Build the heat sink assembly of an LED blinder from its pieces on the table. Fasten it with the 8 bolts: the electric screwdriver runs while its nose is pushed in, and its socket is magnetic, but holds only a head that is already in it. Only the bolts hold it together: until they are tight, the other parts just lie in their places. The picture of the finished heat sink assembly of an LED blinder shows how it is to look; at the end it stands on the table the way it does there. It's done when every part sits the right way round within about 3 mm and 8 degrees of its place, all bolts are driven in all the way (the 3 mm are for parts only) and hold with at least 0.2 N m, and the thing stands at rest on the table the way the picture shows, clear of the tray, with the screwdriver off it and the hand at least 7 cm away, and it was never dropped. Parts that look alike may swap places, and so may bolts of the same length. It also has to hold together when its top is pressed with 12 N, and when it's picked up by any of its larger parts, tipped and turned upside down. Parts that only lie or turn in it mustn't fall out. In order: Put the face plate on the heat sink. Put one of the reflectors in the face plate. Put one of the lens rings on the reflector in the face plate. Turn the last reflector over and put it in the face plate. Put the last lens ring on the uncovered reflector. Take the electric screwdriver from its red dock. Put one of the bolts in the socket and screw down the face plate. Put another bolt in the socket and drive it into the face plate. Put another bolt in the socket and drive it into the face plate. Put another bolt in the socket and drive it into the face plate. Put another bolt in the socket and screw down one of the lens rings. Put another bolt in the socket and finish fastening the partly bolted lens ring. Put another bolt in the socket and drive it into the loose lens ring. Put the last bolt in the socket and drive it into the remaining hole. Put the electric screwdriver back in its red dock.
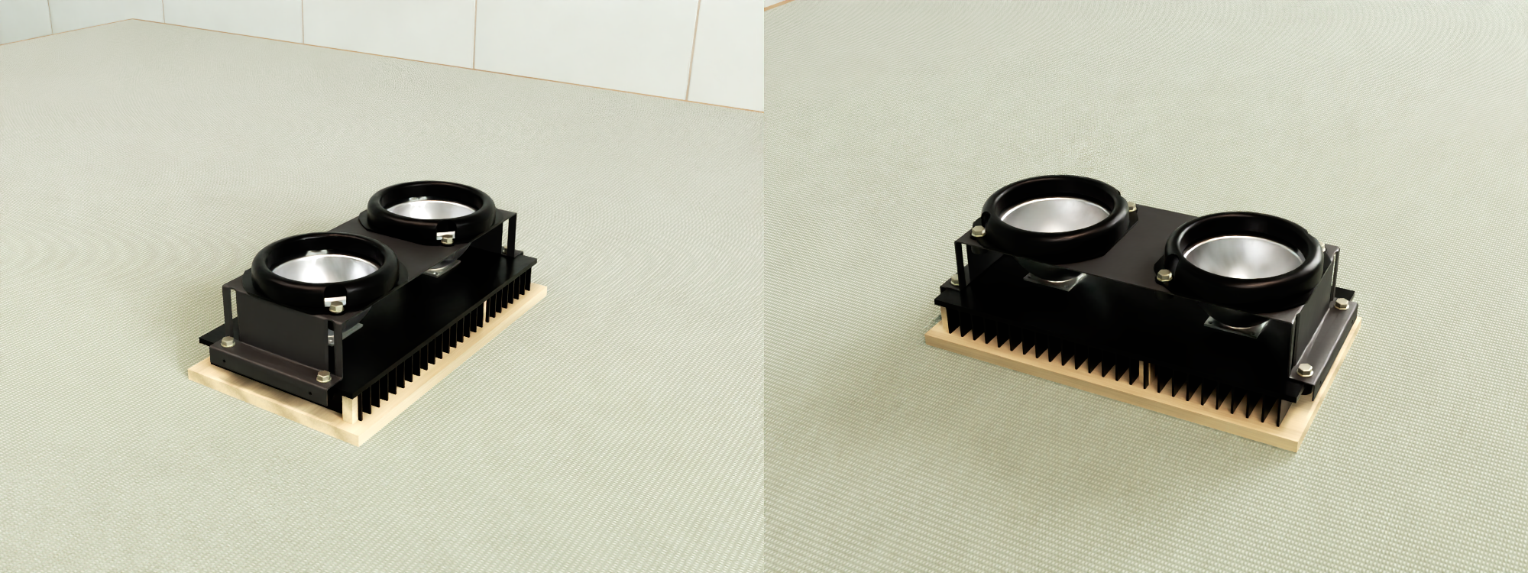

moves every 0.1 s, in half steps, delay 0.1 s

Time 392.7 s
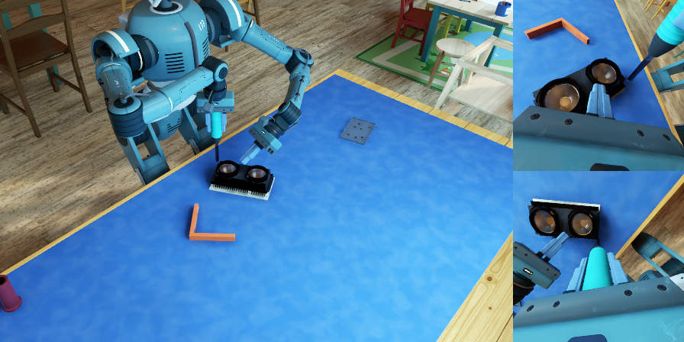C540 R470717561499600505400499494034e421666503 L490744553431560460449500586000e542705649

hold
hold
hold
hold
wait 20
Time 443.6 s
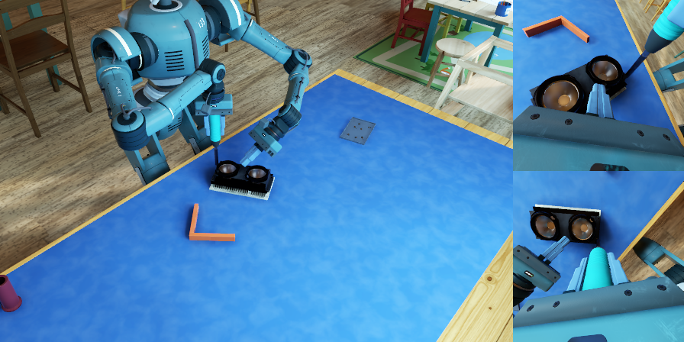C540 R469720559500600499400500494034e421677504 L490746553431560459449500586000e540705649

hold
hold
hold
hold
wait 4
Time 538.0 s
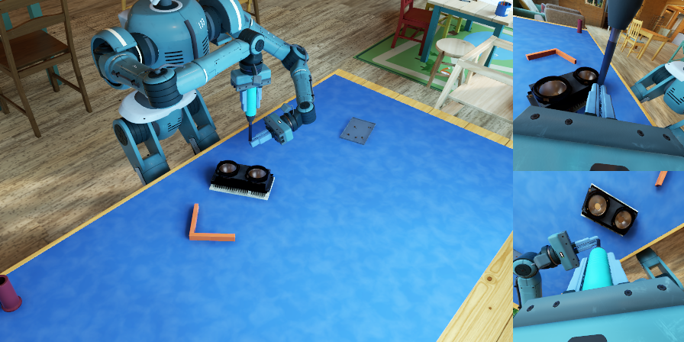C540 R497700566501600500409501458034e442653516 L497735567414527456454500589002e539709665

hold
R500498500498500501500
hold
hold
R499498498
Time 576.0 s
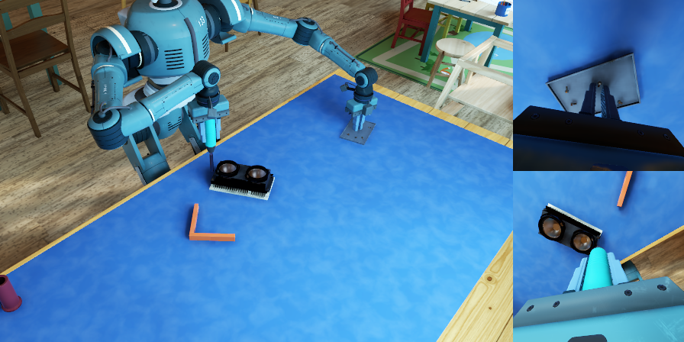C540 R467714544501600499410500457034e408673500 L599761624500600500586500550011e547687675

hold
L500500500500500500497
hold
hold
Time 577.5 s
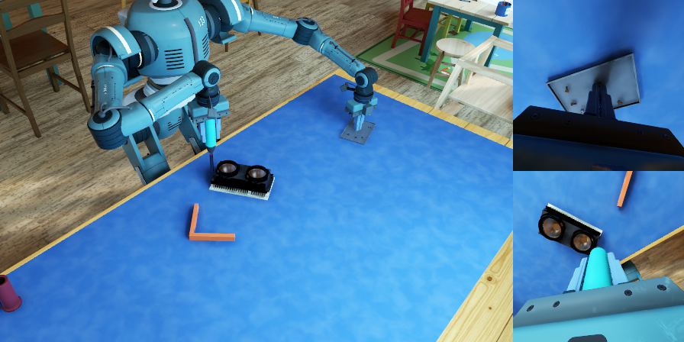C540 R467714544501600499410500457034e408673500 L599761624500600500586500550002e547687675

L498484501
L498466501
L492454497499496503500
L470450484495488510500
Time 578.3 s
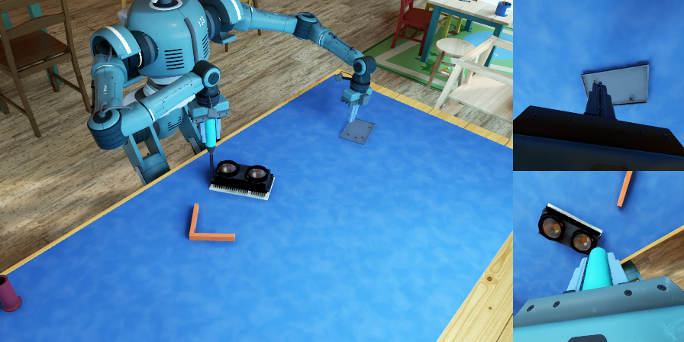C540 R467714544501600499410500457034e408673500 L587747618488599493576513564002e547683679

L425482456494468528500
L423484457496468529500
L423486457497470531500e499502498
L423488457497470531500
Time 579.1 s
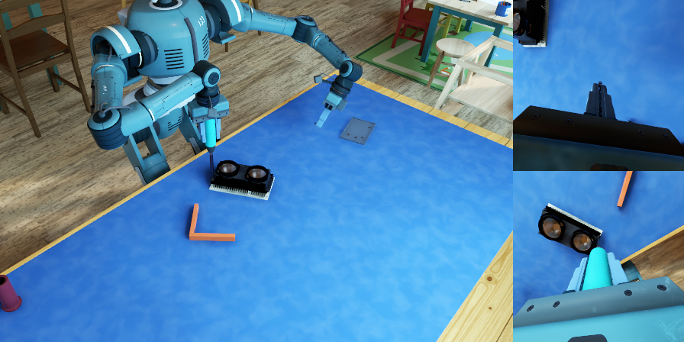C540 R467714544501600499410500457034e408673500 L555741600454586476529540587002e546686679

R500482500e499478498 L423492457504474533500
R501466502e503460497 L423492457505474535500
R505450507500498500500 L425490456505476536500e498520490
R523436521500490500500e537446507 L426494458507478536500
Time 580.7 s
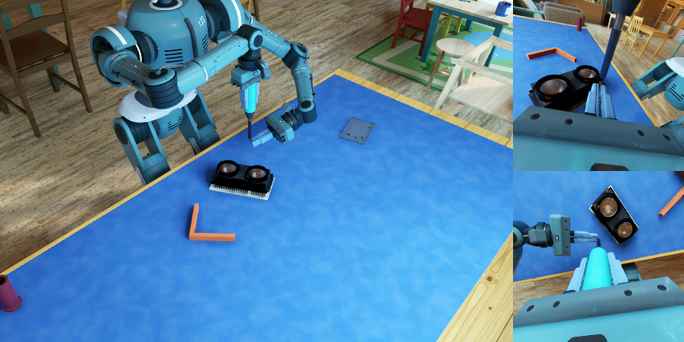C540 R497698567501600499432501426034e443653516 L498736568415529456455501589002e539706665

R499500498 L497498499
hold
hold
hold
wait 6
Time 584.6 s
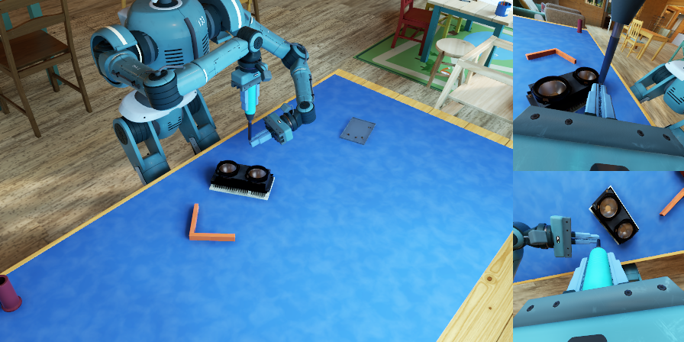C540 R497699566502600500432501426034e443654516 L497735567414527456454499589002e539707665

R500502500
R500504500
R500498500
hold
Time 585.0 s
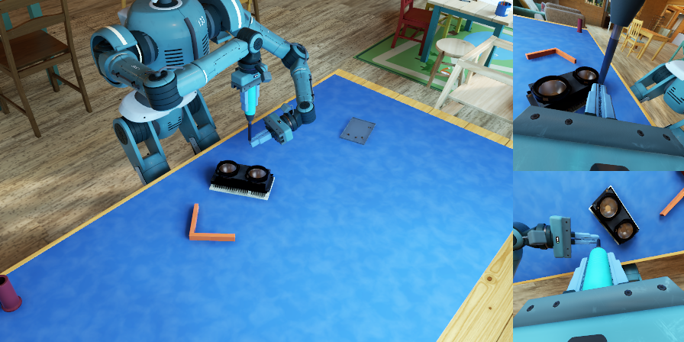C540 R497700566502600500432501426034e442655515 L497735567415527456454499589002e539707665

hold
hold
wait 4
R500500500500492500500
R500502500500470500500
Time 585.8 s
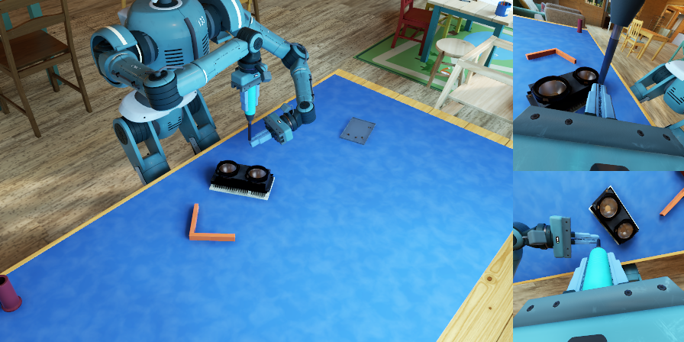C540 R497699566502600500432501426034e442654515 L497735567415527456454499589002e539707665

R498502501500448500500
R498502501500438500500
R498502501500434500500
R500502500500436500500
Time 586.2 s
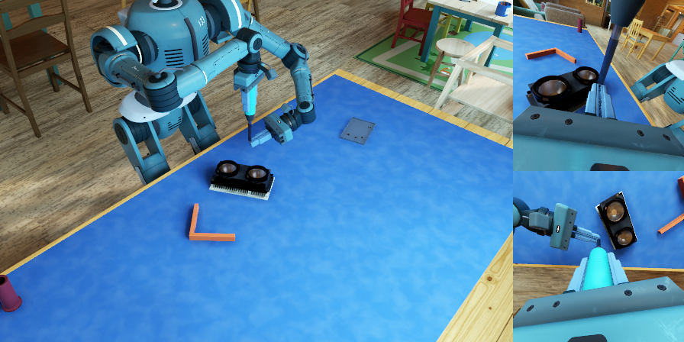C540 R497700566502600500459501409034e442656515 L497735567415527456454499589002e539707665

R500502500500452500500
R500500500501498502500
R498500501501540502500
R499500503500562500500
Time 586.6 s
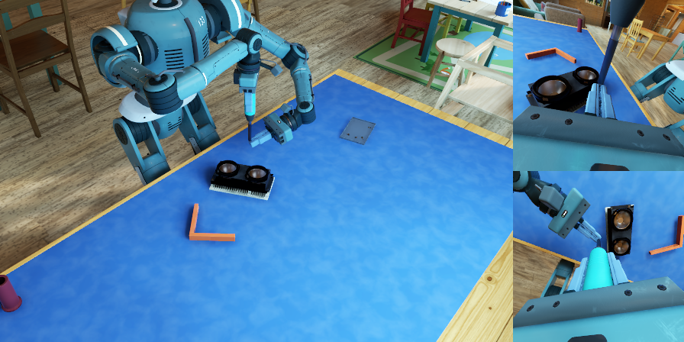C540 R497700566502600501486501401034e442657515 L496735567415527456454499589002e539707665

R499502503500566500500
R500502500500566500500
R500500500501564502500
R500500500501568502500
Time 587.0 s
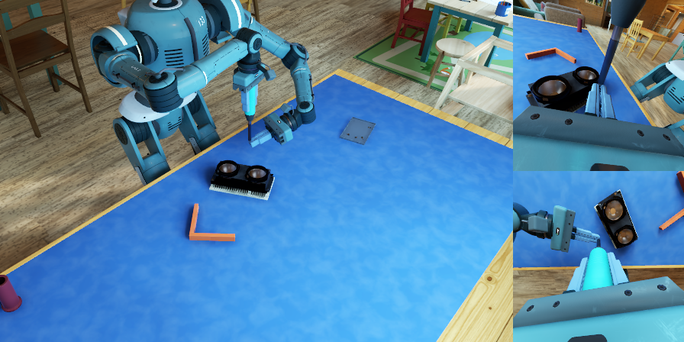C540 R497700567502600500444501417034e442656515 L497735567415527456454499589001e539707665

R500500500501570502500
R500500500500572500500
R500498500500558500500
R498498501500518500500
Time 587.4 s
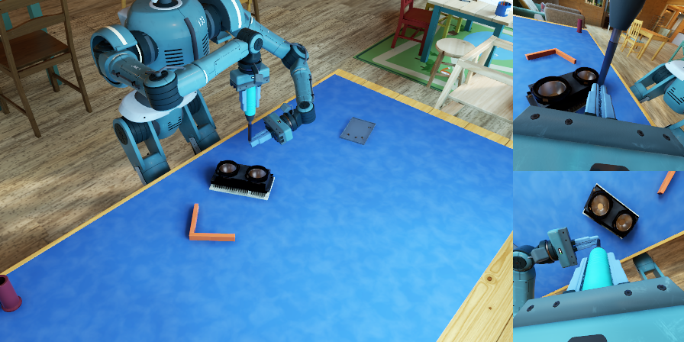C540 R497700567502600499411501455034e443654516 L496735567414527456454499589002e539707665

R498498501500486500500
R498498501500482500500
R500498500501492502500
hold
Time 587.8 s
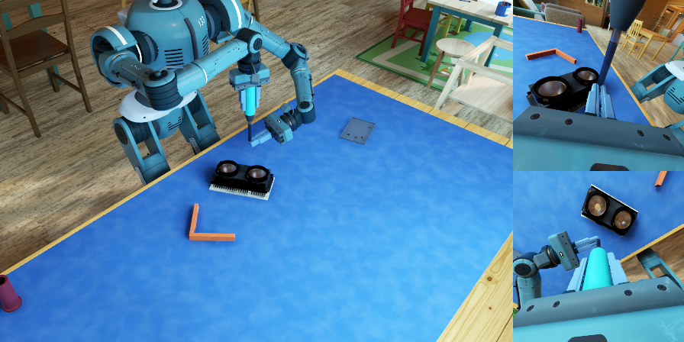C540 R496700567502600499409501458034e442654516 L496735567414527456454499589001e539707665

hold
hold
hold
hold
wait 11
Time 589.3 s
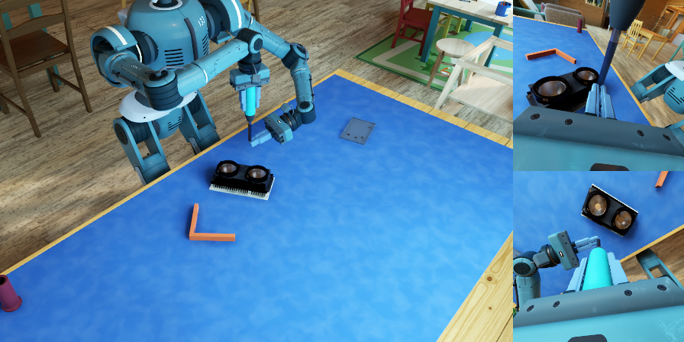C540 R497700567502600499410501457034e443655516 L496735567414527456454499589001e539707665

hold
hold
hold
hold
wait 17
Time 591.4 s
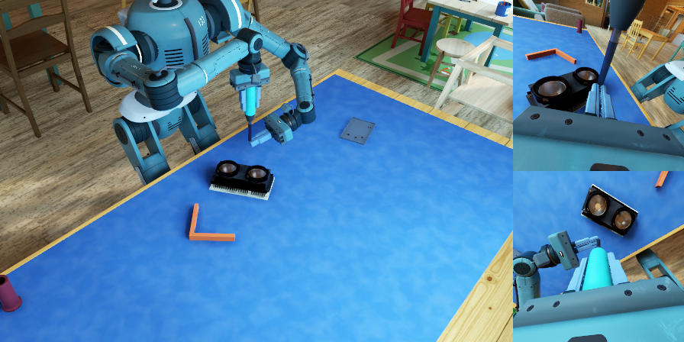C540 R497700567502600499410501457034e443655516 L496735567414527456454499589001e539707665

hold
hold
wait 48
L500500500500500500508
hold
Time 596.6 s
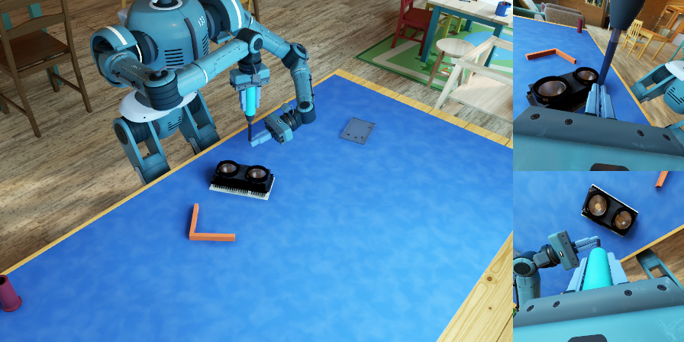C540 R497700567502600499410501457034e443655516 L496735567414527456454499589001e539707665

hold
hold
R500496500 L501500502
R500492500 L506500504
R500480500 L513494506
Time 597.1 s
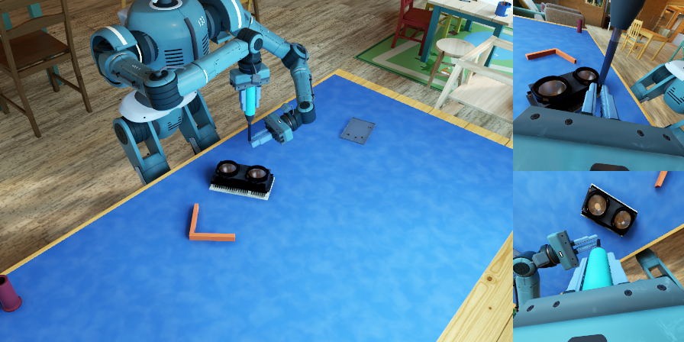C540 R496700567501600499410501457034e443655516 L497735567414527456454499589009e539707665

R500464500 L518482508501498497500
R508458493 L517468506501494491500
R530468471 L512462498503488480500
R551492448 L502466484505480468500
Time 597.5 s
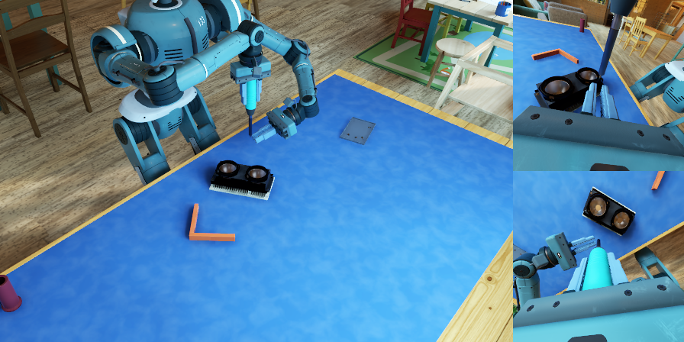C540 R498693565501600499410501457034e443652516 L500731568417531453451501587009e540704667

R564520437 L494482474504472460500
R562542438 L488494470502468456491
R555552447 L487504473499468458500
R547556454 L487510473498470460500e519460482
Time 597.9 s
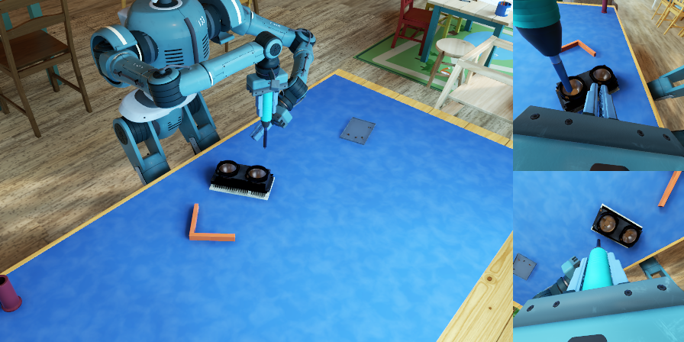C540 R510698553501600499410500457034e445654518 L499728563440553440437515576001e545695670

R532560471 L486514475497472465500
R517564487 L487514477495474470500e496518474
R506560498e502524499 L489520476493472471500e476562477
R502552499 L487530473491468465500e451602474
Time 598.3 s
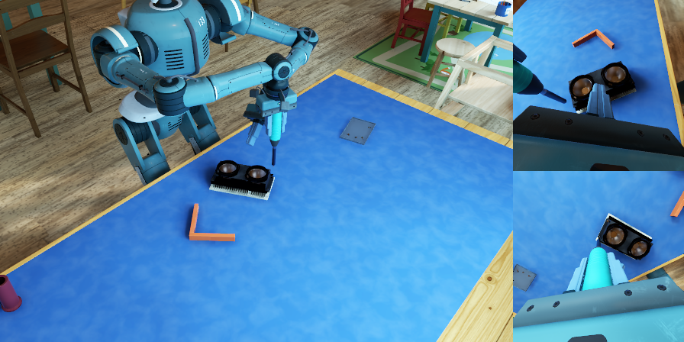C540 R516710548501600499410501457034e447660519 L496730558464562430430532564000e547692666

R499540498 L489538472489468466500e425626477
R497528499 L493546477489472472500e417620489
R499514503 L496546484492478479500e426590498
R499504503 L497538493495488487500
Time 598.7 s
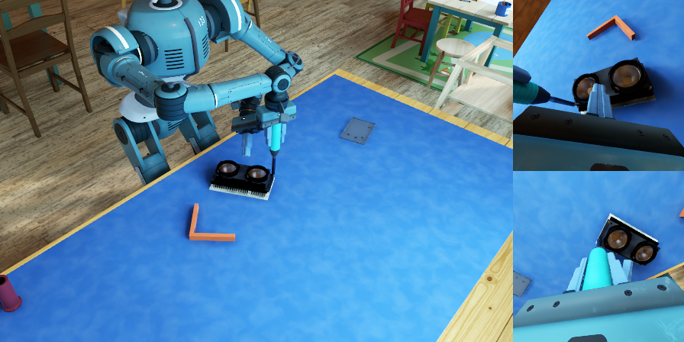C540 R516719547501600499410501457034e447664518 L494738553493562421428551547000e534714661

L499526498e471528507
L500516500
hold
hold
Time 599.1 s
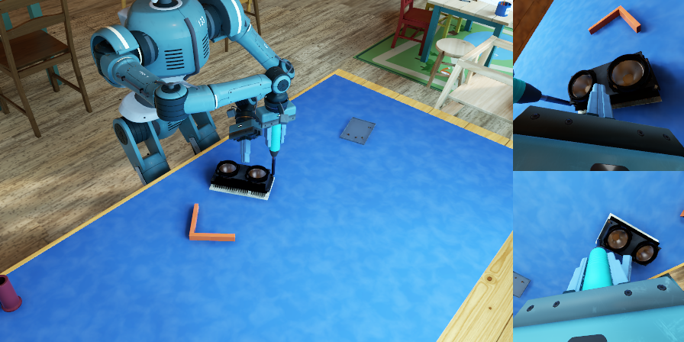C540 R516720548501600499410501457034e447665518 L493744552501560420429556542000e527722662

hold
hold
hold
hold
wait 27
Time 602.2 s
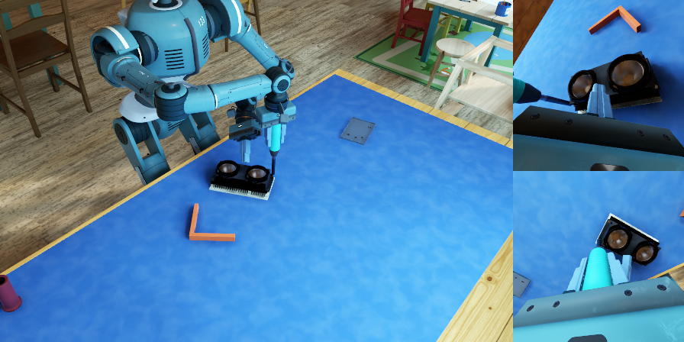C540 R516720548501600499410501457034e447665518 L493744552501560420429556542000e527722662

hold
hold
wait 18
R496498500 L500502500500498500500
R491500499 Le486512503
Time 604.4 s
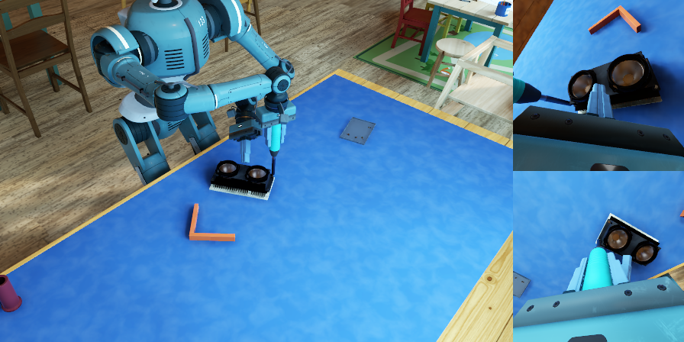C540 R516720548501600499410501457034e447665518 L493744552501560420429556542000e527722662

R493502498 L499504498
R497502499 L497506499e482514505
R500502500 L500506500e481514507
R500502500 L501506502
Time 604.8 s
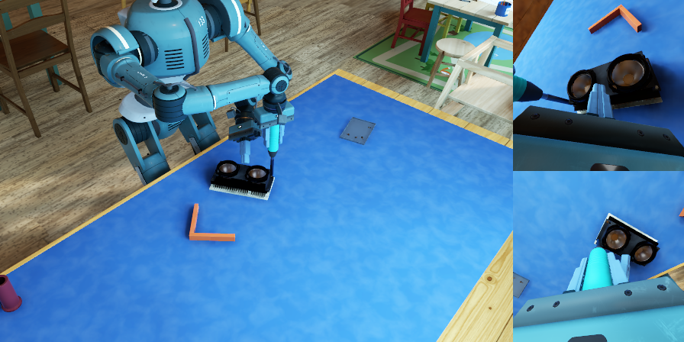C540 R515720547501600499410501457034e446665517 L493744552501560420428556541000e524724663

R500502500 L500506500e485512506
R500502500 L500506500e481514505
R500502500 L498506501
R500502500 L500508500e482512505
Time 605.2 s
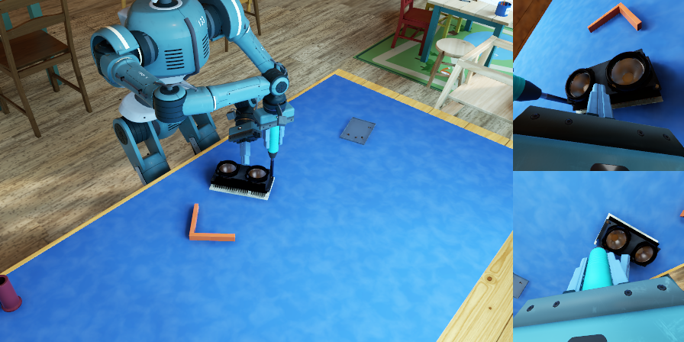C540 R515721547501600499410501457034e446665517 L493746552501560420428556541000e520727664

L498510501
R500500500 L498510501e482512505
L498510501
hold
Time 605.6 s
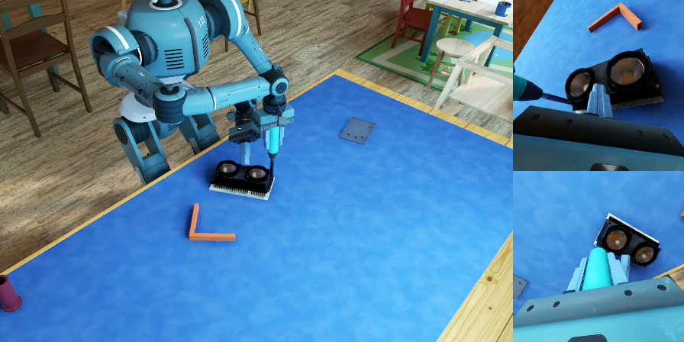C540 R515722547501600499410501457034e446666517 L493746552502559420428557540000e517729665

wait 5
R500504500
R500508500
R501512497
R502512499
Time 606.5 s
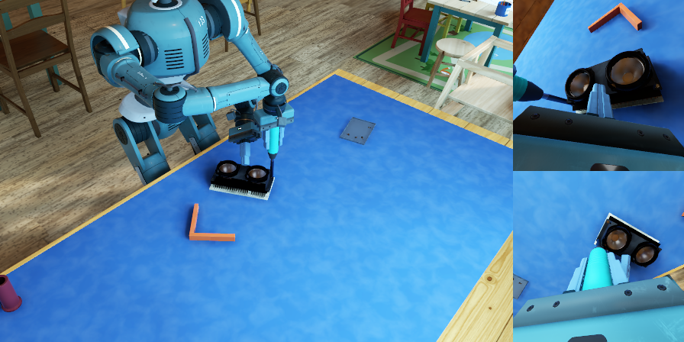C540 R515722547501600499410501457034e446666517 L493746552502559419428557540000e517729666

hold
R498508501
hold
R497510499
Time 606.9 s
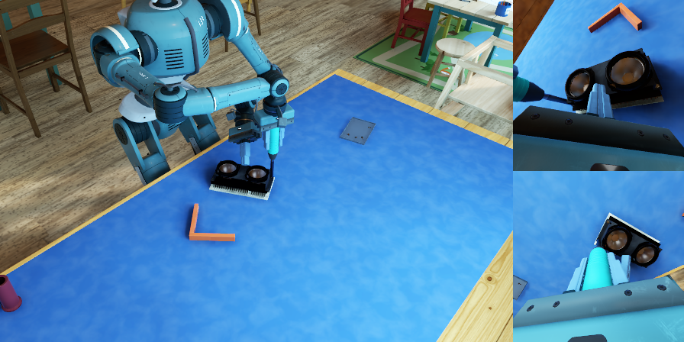C540 R515723548501600499410501457034e446666518 L493746552502559419428557540000e517729666

hold
R499510496
hold
R501510497
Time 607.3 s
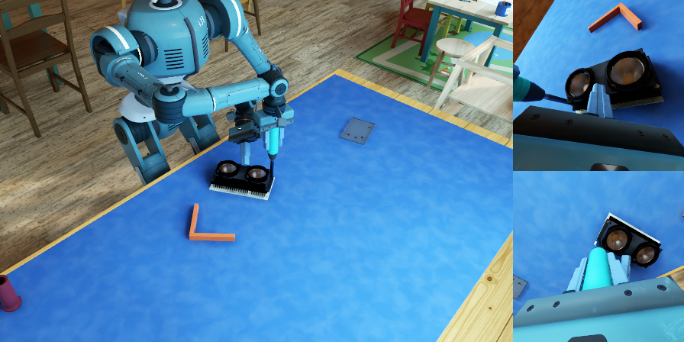C540 R515723547502600499410501457034e446666517 L493746552502559419428557540000e517729666

hold
hold
hold
R500510500
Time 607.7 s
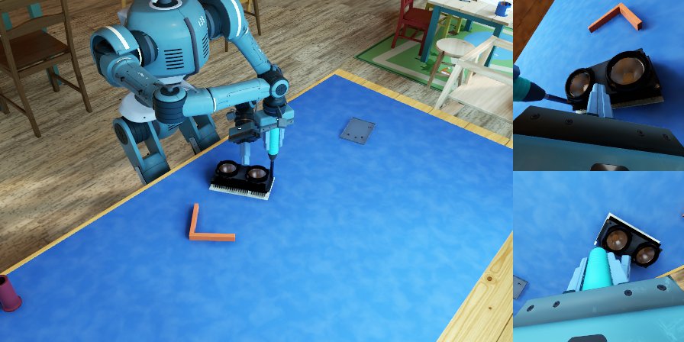C540 R515723547501600499410501457034e446667518 L493746552502559419428557540000e517729666

hold
hold
R497510499
hold
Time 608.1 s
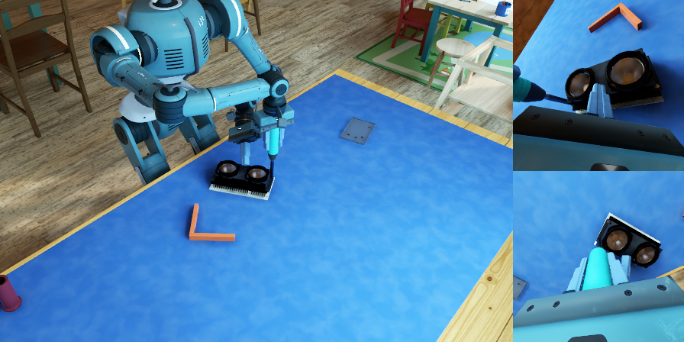C540 R515723548501600499410501457034e446667518 L493746552502559419428557540000e517729666

R499510498
hold
hold
R499510498
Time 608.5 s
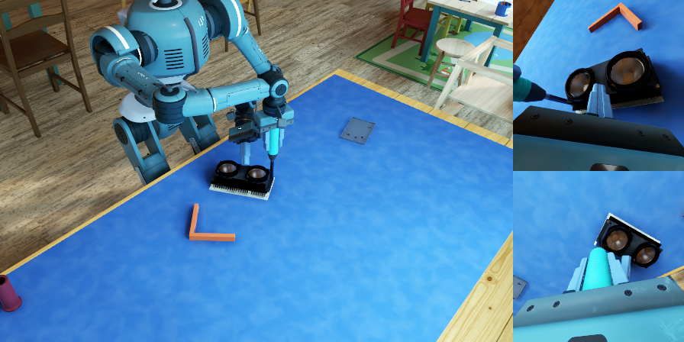C540 R515723547501600499410501457034e446667517 L493746552502559419428557540000e517729666

hold
hold
R499510498
hold
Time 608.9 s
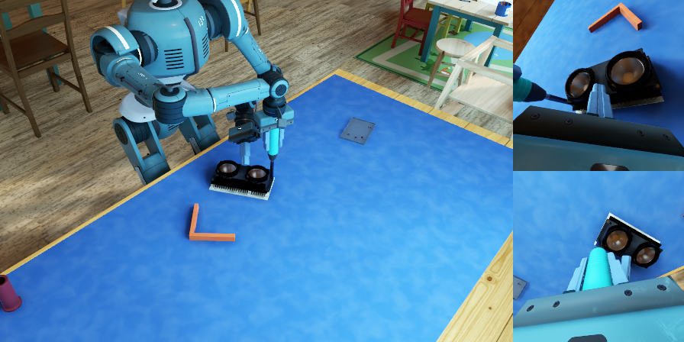C540 R515723547501600499410501457034e446667517 L493746552502559419428557540000e517729666

R499512498
hold
R499510498
hold
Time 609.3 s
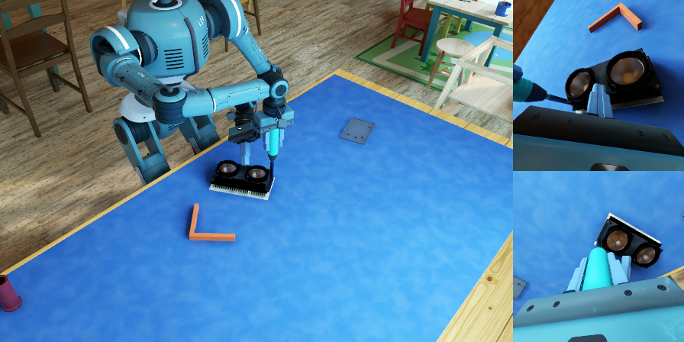C540 R515724547501600499410501457034e446667517 L493746552502559419428557540000e517729666

hold
R499510498
hold
hold
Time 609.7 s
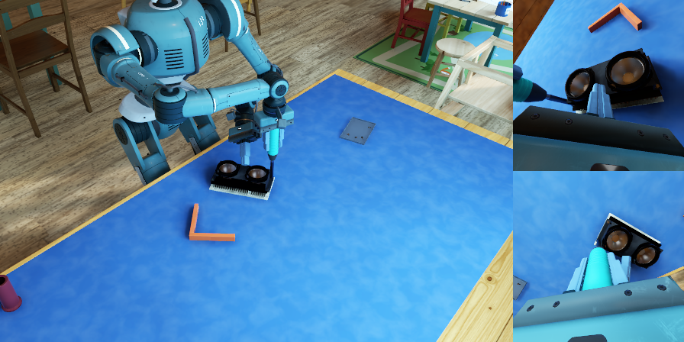C540 R515724547501600499410501457034e446667517 L493746552502559419428557540000e517729666

R499512498
hold
hold
hold
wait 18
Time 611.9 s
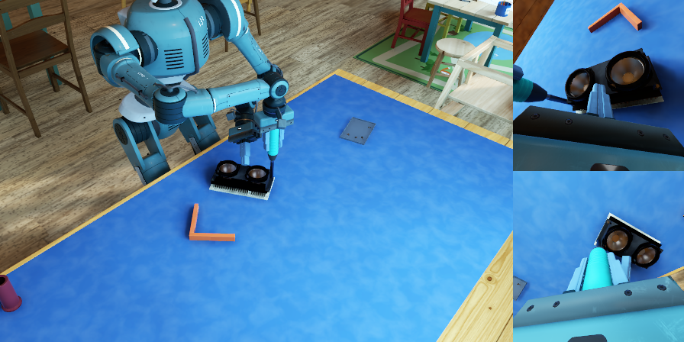C540 R515724547501600499410501457034e446667517 L493746552502559419428557540000e517729666

hold
hold
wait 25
R499508498
R499502498 Le490506502
